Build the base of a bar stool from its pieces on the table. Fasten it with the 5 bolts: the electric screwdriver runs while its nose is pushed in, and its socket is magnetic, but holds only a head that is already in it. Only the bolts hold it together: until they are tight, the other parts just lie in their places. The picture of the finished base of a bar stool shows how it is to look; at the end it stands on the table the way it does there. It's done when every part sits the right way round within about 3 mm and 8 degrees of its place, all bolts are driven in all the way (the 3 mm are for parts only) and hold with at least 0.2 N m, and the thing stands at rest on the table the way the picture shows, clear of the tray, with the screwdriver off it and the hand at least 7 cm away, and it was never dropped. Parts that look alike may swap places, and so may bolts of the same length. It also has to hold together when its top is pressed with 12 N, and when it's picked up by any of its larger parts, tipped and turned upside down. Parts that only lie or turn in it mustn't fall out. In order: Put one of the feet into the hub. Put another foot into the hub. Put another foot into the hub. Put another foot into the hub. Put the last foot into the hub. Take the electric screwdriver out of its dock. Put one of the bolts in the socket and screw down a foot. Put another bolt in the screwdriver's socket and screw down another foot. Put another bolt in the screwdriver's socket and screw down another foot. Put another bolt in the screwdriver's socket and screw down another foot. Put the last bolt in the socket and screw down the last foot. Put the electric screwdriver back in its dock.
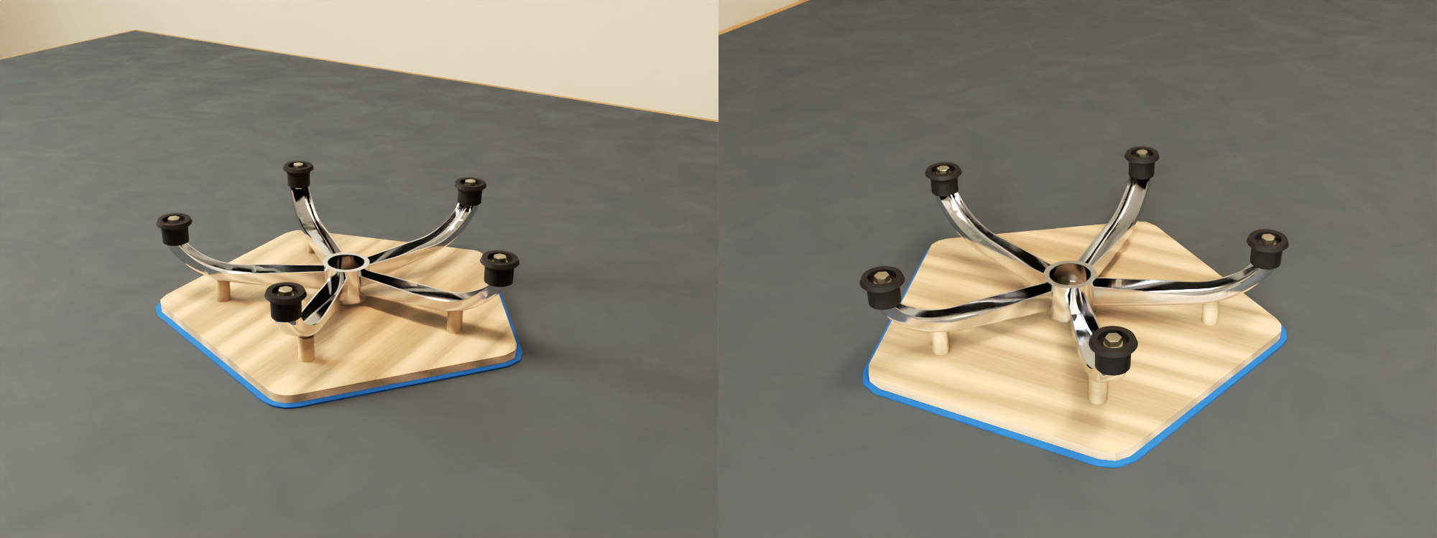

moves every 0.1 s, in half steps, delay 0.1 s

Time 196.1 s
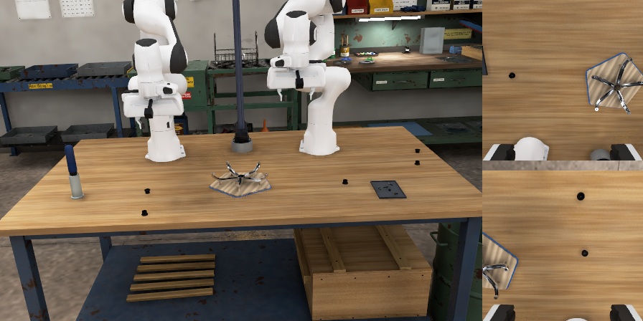C521 R419612633500600501400500499080e404519744 L542596647500600500400500499080e578518759

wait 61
R500502500500500500462
R498510496
R494524489
R487542481
R483558474
R480576469
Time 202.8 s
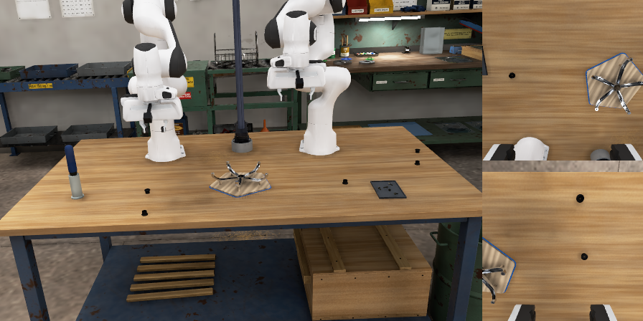C521 R417617630500600501400500499042e404519740 L542596647500600500400500499080e578518759

R478588465
R478596462
R476598460
R475596459
R473594458
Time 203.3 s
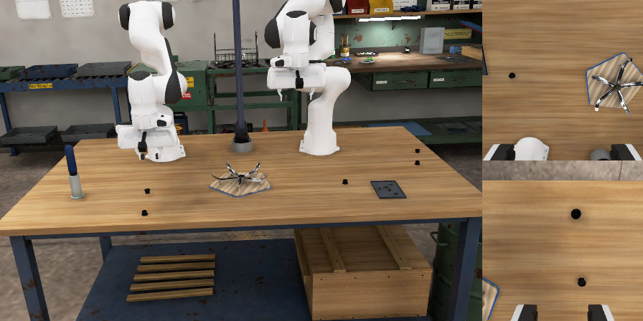C521 R412639621500600501400500499042e404525721 L542596647500600500400500499080e578518759

R476592460
R479590463
R481580467
R484570470
R490558478
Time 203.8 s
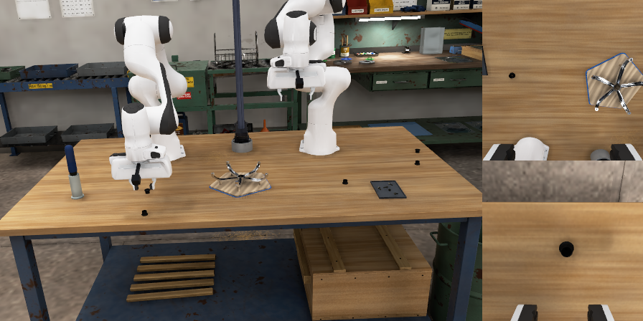C521 R406663611500600502400500499042e403537701 L542596647500600500400500499080e578518759

R496548486
R498532493
R500520497
hold
hold
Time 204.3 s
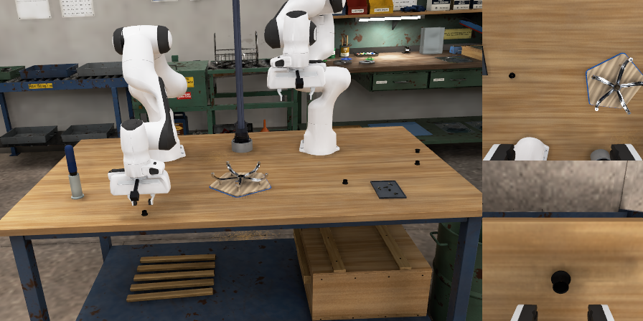C521 R405674608500600501400500499042e403545694 L542596647500600500400500499080e578518759

hold
hold
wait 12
R500506500
R500514497
R501524496
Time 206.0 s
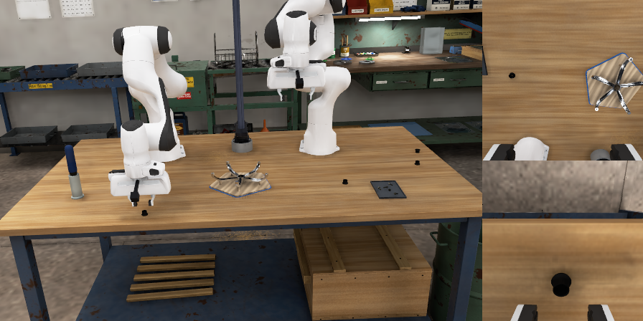C521 R405675608500600501400500499042e403545693 L542596647500600500400500499080e578518759

R501528496
R501528498
R502522501
R502514501
hold
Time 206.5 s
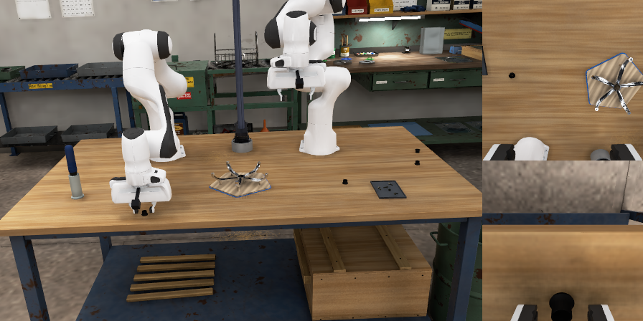C521 R405681607500600501400500499042e403549690 L542596647500600500400500499080e578518759

R500502500
R500500500500500500460
R500500500500500500460
R500500500500500500460
hold
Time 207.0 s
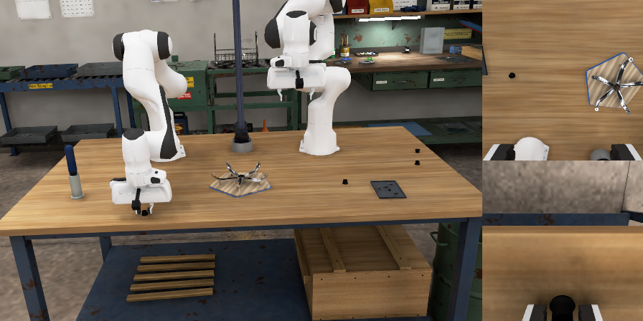C521 R405682607500600501400500499019e403549689 L542596647500600500400500499080e578518759

hold
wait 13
R500494500 L496504502500498503462
R500482500 L489508504500496506500
R503460500 L481516507501490508500
R510442504 L470524511501484514500
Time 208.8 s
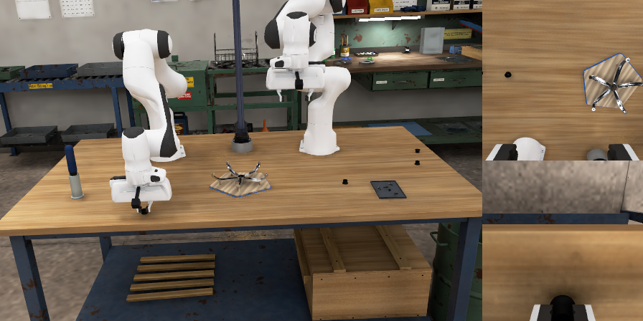C521 R405679607500600501400500499016e403548690 L540597648497600500400497497069e578518759

R519428511500500497500 L460534515501478523500
R529424525501500490500 L456536517503472530500
R538428539500500482500 L454536519505468534500
R550438546501500474500 L452536519508466536500
R559450551502500467500 L450536517511466536500
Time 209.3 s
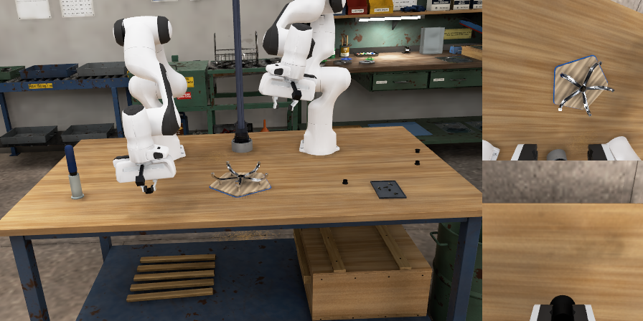C521 R413661613509600500400509499016e403537702 L529606652474597500407475473042e579518759

R560456553502500464500 L453534517515466537500
R559460554502500462500 L457532516517466539500
R557462553500498460500 L458530514517468539500
R554464550502498459500 L460530513520468538500
R554460547502500459500 L457528513522470538500
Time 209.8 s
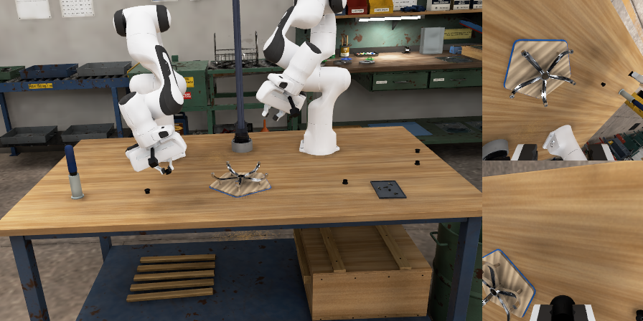C521 R428650627540591500409540499016e400528715 L517615655443582500432453443042e579518756

R554460545503500457500 L457530513525472538500
R554460545501500456500 L458530511528474538500
R555462546501500456500 L461530511530476539500
R557458544500500457500 L461526514530478539500
R557460547500498457500 L461526514531480538500
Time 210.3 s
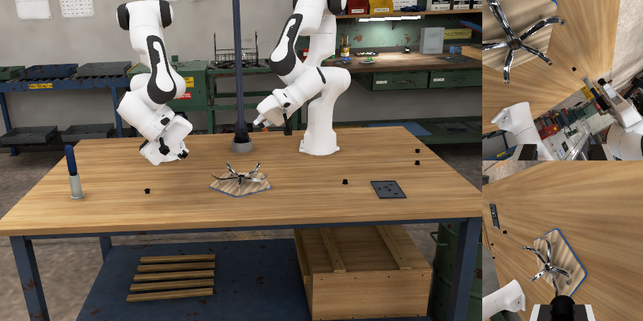C521 R442640639571570500430571500016e402523725 L507622659419558499467453418042e577519747

R553460549501498456500 L458528514534482537500
R553462552501500456500 L458530514534486537500
R554458550500500457500 L457530516534488537500
R556458552500500457500 L454532516534490537500
R557460550500498457500 L451532516534492537500
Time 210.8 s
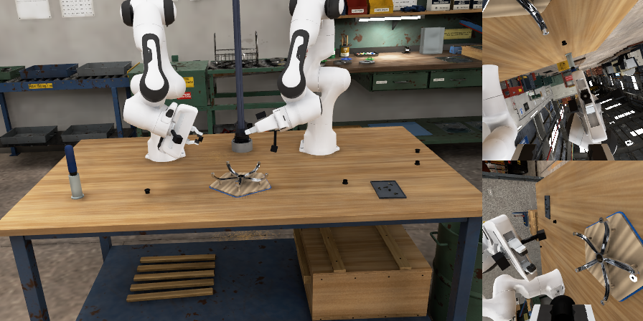C521 R456629652592539500461592500016e404521733 L496630662404529499493473404042e572522734

R561464548500498460500 L453530514531494535500
R567464542500498463500 L457524513527496529500
R569466537499500467500 L460518510523498523500
R566472528500500473500 L461512505518500519500
R562482520502500480500 L465506504511500512500
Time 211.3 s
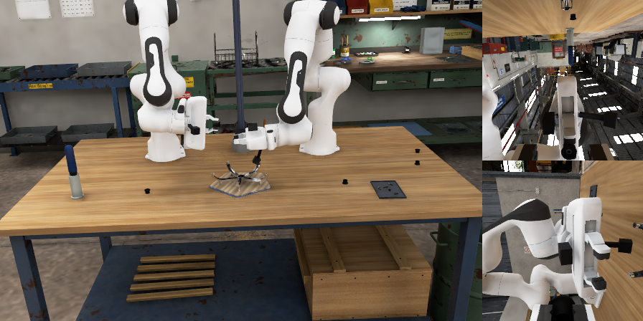C521 R473620664600508501492600500016e407520735 L484636665400504499501497400042e565529718

R556490512502500486500 L475502502505500507500
R544496507499500492500 L484498500
R530500505
R517502502
R507502501 L500500500
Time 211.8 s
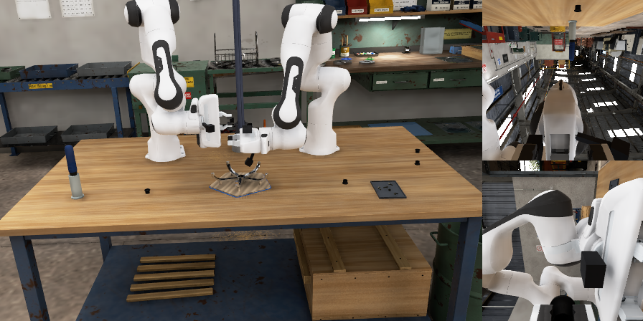C521 R484618666600499501501600500016e408521733 L479637665400500499501500400042e562532714

hold
hold
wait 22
L502494501
L506486500
L513470503
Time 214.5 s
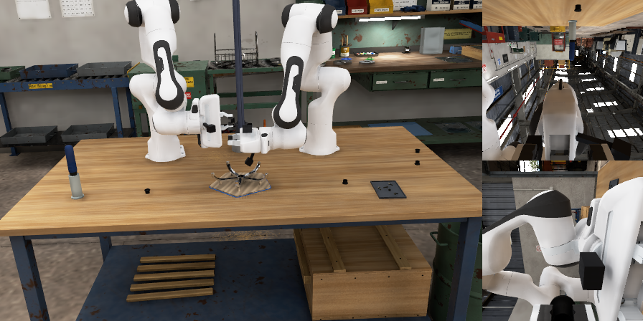C521 R485618666600500501500600500016e408521732 L479636666400500499501500400042e562532714

L523456507
L527444508
L526440507
L517446505
L509460502
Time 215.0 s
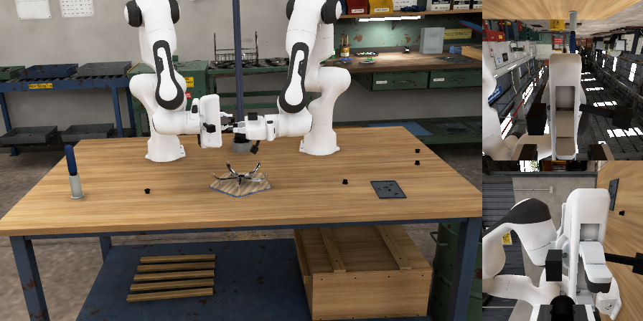C521 R485618666600500501500600500016e408521732 L485624667400500499501500400042e568525725

L502474501
L497480500
L497488500
L498494499
hold
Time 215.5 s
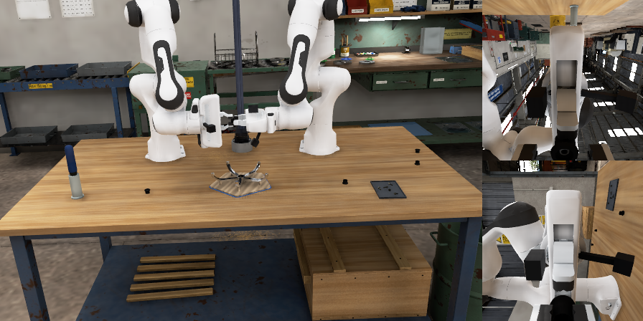C521 R485618666600500501500600500016e408521732 L486618667400500499501500400042e570522732

L500500500500500500460
L500500500500500500460
L500500500500500500460
L500500500500500500472
L499500502
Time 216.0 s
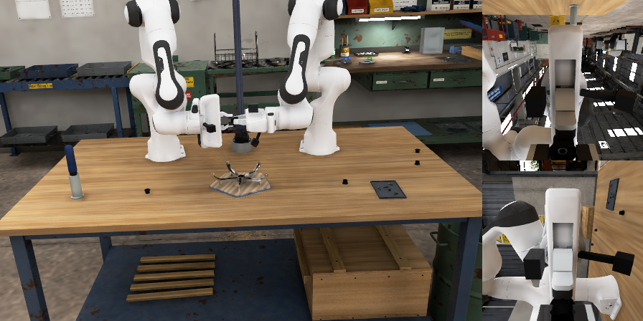C521 R485618667600500501500600500016e408521732 L486618667400500499501500400022e570522732

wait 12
R501498498500500500520
hold
hold
hold
hold
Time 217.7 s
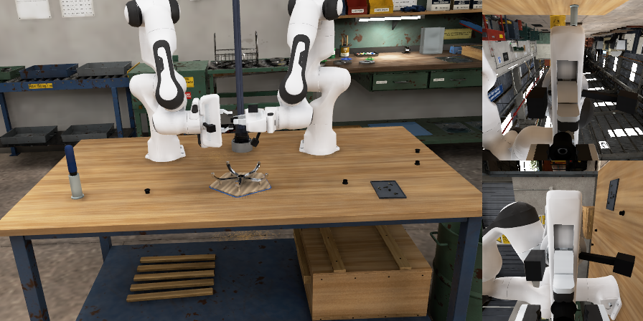C521 R485618666600500501500600500036e408521732 L485618667400500499501500400021e570522732

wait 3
L503500500
R489500501 L511500499
R476500500 L523502499498500499500
R453502499 L531510495489500491500
R438504498504502501506 L535518493480502480500
R425504498515502508500 L533524489470504471500
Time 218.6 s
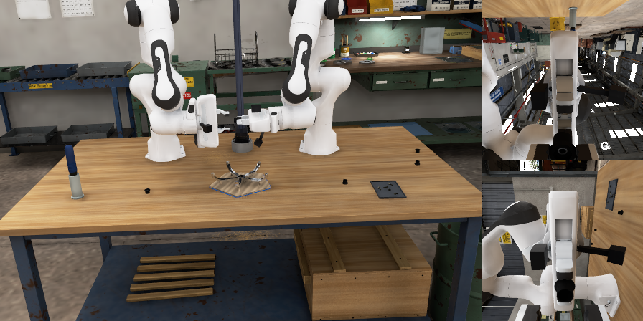C521 R480618666600500501500600500036e408521733 L489619667400502499501497400021e571522733

R425504498526500512500 L532528488465506464500
R426504499535500518500 L528532490462508459500
R431502500539502519500 L525532490460510457500
R433498500541504520500 L522532490460514457500
R436502500543506521500 L522534487463516457500
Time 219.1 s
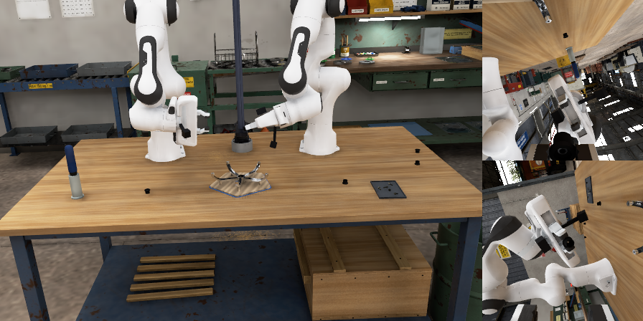C521 R461619666599511501489596524042e406519741 L498626664406533500489468406021e573520738

R439502500541508523500 L521532489463520457500
R439502500541510523500 L518530489466522457500
R441502501541512523500 L516530490466524457500
R438506501540514521500 L518532489469526457500
R436504500538514520500 L518530489470530458500
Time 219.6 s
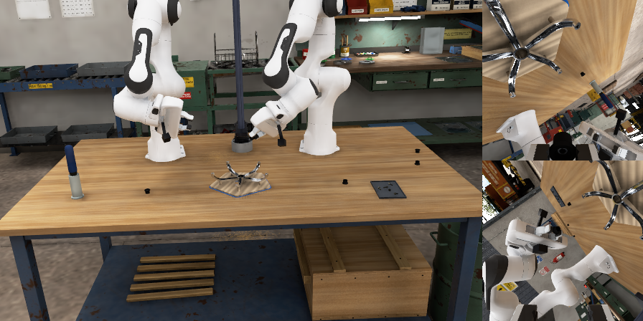C521 R445619666595531501475576559042e408519750 L503634661425566500456450425021e572520739

R436502497538514520500 L518530489473532458500
R436500497532514518500 L516530490476534458500
R439500500527512515500 L517530493479534457500
R446500501519510511500 L518532492480536459500
R455500500513506509500e506500500 L521536492483538459500
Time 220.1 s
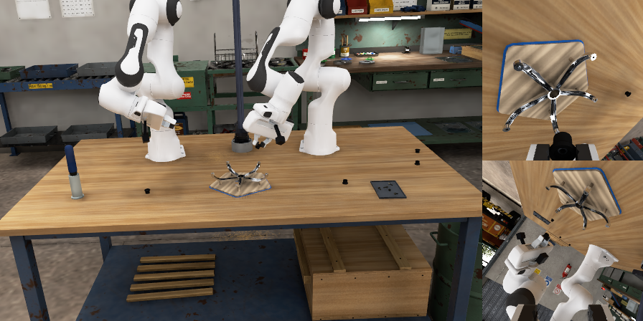C521 R428620666589546501474550583042e408519754 L508642659455589501420460455021e569521736

R466500502506504505500 L519538490486538458500
R477498501 L515538492489538461500
R489500501 L514540493493536465500
R496500499 L515540495497530470500
L514542493497520479500
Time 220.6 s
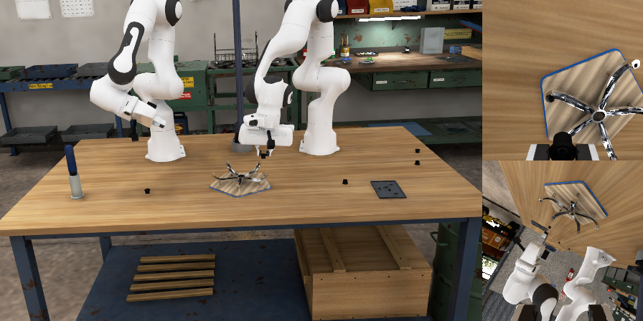C521 R420620666587550500475543586042e408519753 L513652656490599501401490489021e566524728

L510542495498510490500
L505536497500504497500
L501526498
L500514500
hold
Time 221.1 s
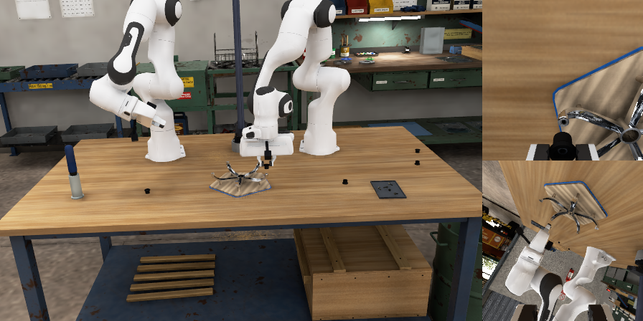C521 R420620666587550500475544586042e408519753 L515661655500600500400500499021e562528721

hold
hold
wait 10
L500502500
L500510497
L500520494
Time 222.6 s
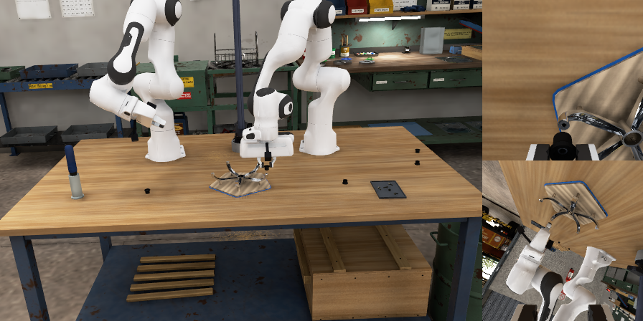C521 R420620666587550500475544586042e408519753 L515662655500600500400500499021e562528721

L498522496
L500518500
L499512502
L499508502
L500510503
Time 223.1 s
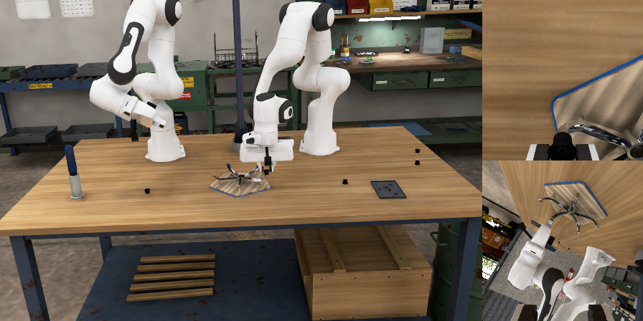C521 R420620666587550500475544586042e408519753 L515666655500600500400500499021e560530717

L500510503
L500508503
hold
hold
hold
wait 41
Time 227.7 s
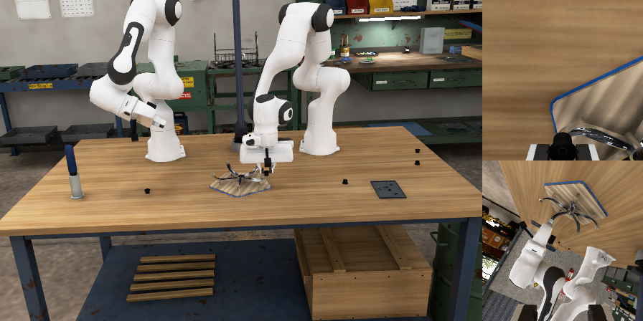C521 R420620666587550500475544586042e408519753 L515668655500600500400500499021e559531717

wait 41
L500502500
L499504502
L499506502
hold
L499502502500500500517
hold
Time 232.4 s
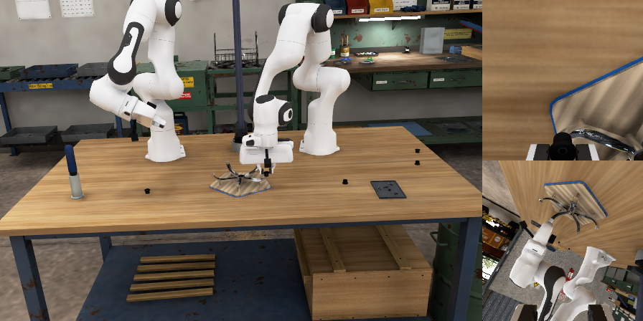C521 R420620666587550500475544586042e408519753 L515668655500600500400500499021e559531716

hold
hold
hold
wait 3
L500496500
L500484500
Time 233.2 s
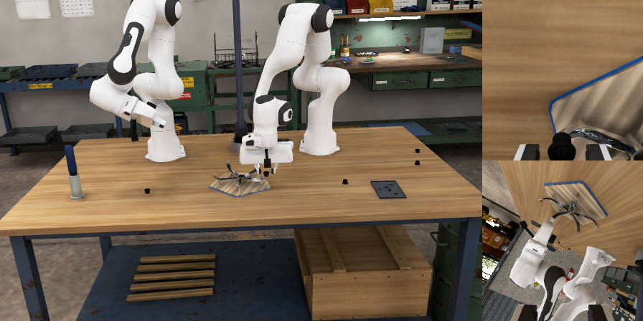C521 R420620666587550500475544586042e408519753 L515669655500600500400500499038e559532716

L504468501500500500504
L519448503
L544444504
L575458502
L601486503
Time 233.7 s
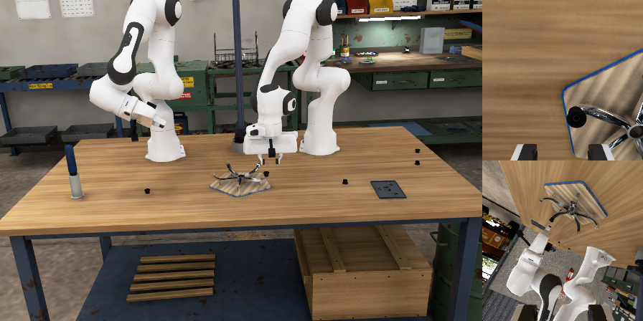C521 R420620666587549501475544586042e408519753 L521658656499600500400499499042e564526724

L611508501
L612522503
L614524507
L615522508
L615516505
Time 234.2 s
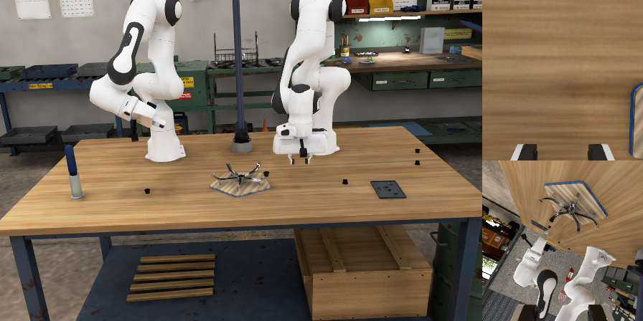C521 R420620666587549500475544586042e408519753 L550661657499600500400499500042e572523728

L614516504
L611516501
L605522502
L596524499
L581528499
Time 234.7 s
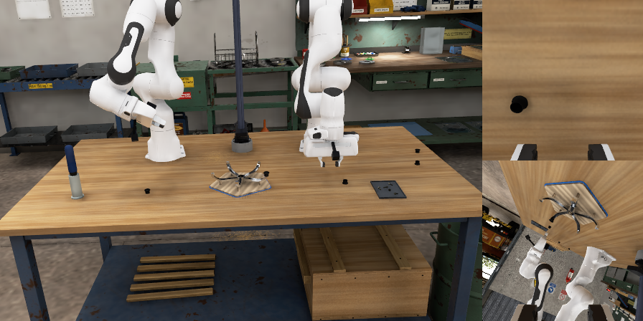C521 R420620666587550500475544586042e408519753 L578666658499600500400499500042e579524726

L561532500
L541532502
L521528500
L506522500
L499512502
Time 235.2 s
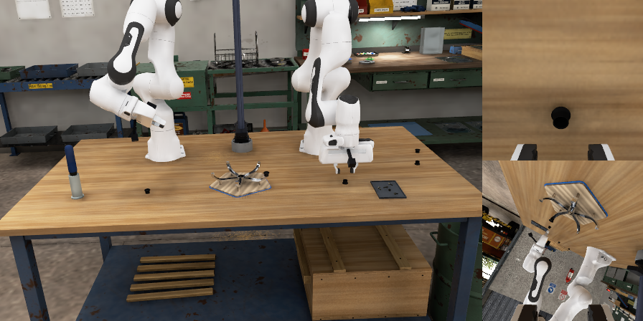C521 R420620666587550500475544586042e408519753 L590673658499600500400499499042e583527717

hold
L500500500
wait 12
L500502500
L501512498
L504522495
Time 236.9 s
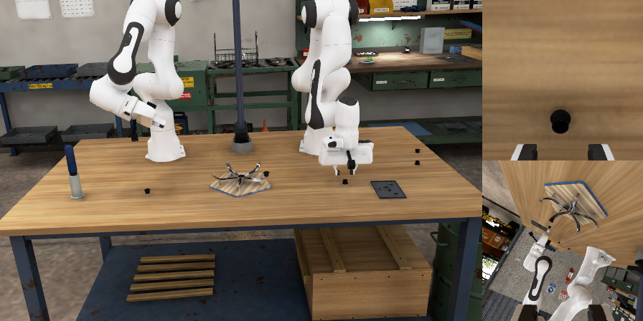C521 R420620666587550500475544586042e408519753 L590675658500600500400500499042e583528716

L503528497
L501526496
L498522499
L500516500
L502510501
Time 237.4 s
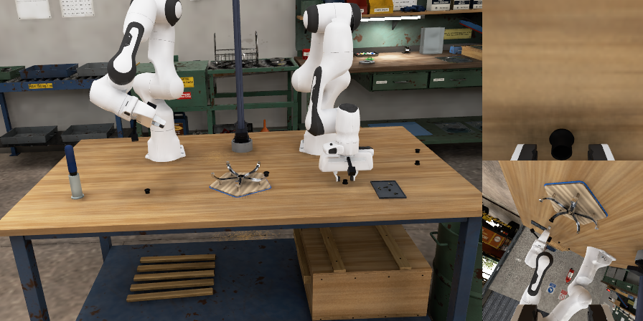C521 R420620666587550501475544586042e408519753 L591681658500600500400500499042e584532709

hold
L500500500
L500500500500500500460
L500500500500500500460
L500500500500500500460
L500500500500500500467
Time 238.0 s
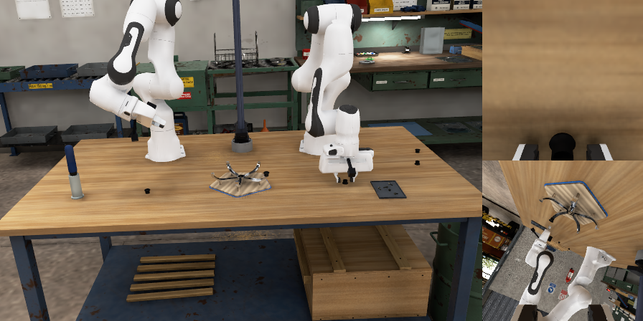C521 R420620666587550500475544586042e408519753 L591682658500600500400500499032e584533708

hold
hold
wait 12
R506502500 L500494500
R516504500 L498482499
R531508501 L496464499
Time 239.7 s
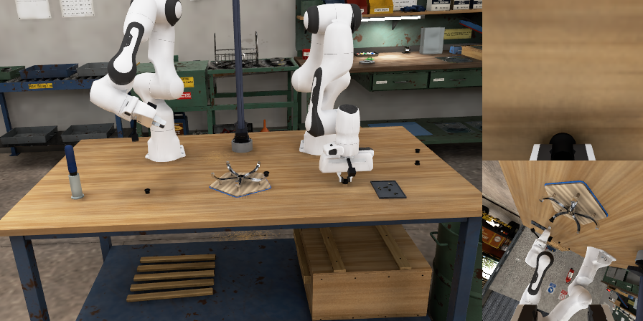C521 R421620666587550500475544586042e408519753 L591681658500600500400500499016e584533708

R549512498 L492442501
R566516497503500497500 L480424501500500503500
R582518497508504491500 L462416501501500511500
R592520498512508486500 L442420505501500520500
R595522498516508485500 L428432506502500528500
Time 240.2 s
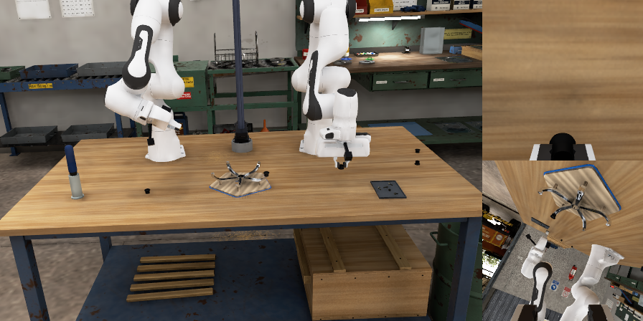C521 R437624666589546501478541588042e409519752 L585664658495600499400495499016e582524725

R592522498517508480500 L420444507502500534500
R589522498520510477500 L417452507503502540500
R586520499521510476500 L418454508501502541500
R583518496524508476500 L420456510501500544500
R583516496524506476500 L421454511500500545500
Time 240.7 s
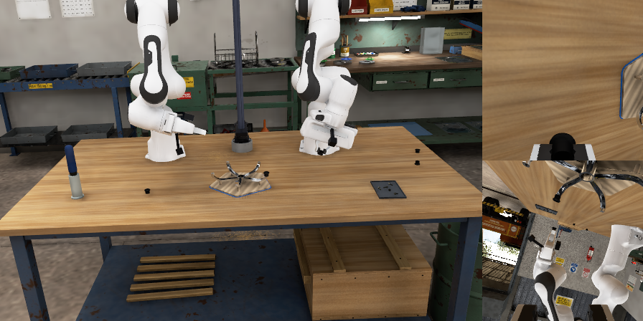C521 R461629665596529501491528596042e407520740 L565650660464593500407464499016e580520740

R586518499523506477500 L424456511500500545500
R588520500521506476500 L424458511502500547500
R587520501520504477500 L424460511502500547500
R581516502520502480500 L425460509500500548500
R574514501517502483500 L425458509499500547500
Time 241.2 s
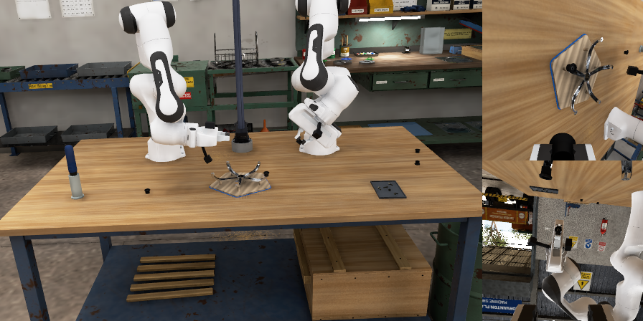C521 R483634665600509501498509600042e405525721 L545639663430572499428430499016e580519746

R565512501512502486500e498530445 L427458508499500547500
R555510501508502491500 L427460508500500545500
R545506500505502494500 L427460508502502547500
R533502499 L424458508500500545500
R520498499 L420458507501500544500
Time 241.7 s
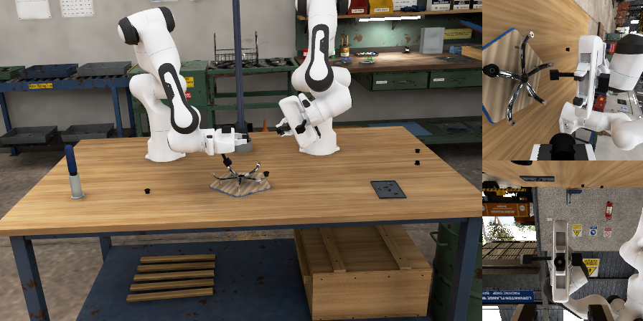C521 R498636666600499501499500600042e406532708 L526629665408538500462408500016e580519744

L418462505501500541500
L419468504501500538500
L424474505499500534500
R500500500 L429480505499498526500
L439488503500498518500
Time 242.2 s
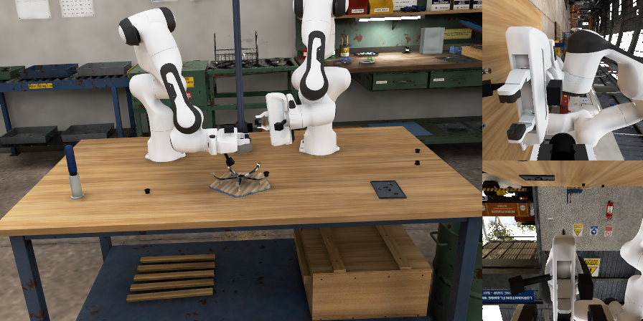C521 R500636666600499500500500600042e406533708 L505620666400506500494400500016e577520737

L449494503501500511500
L463496502
L476496500
L489500501
hold
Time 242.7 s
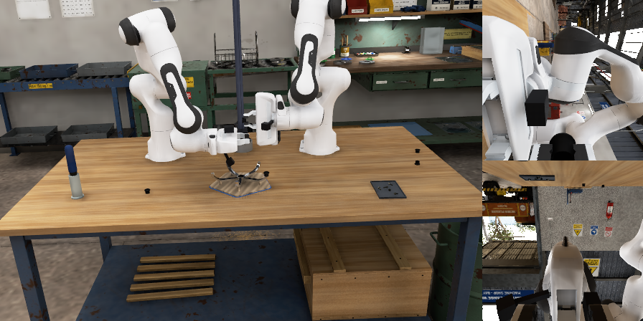C521 R500636666600499500500500600042e406533708 L495618667400500500500400500016e573522733

hold
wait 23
R499494502
R495486503
R490474502
R485462502
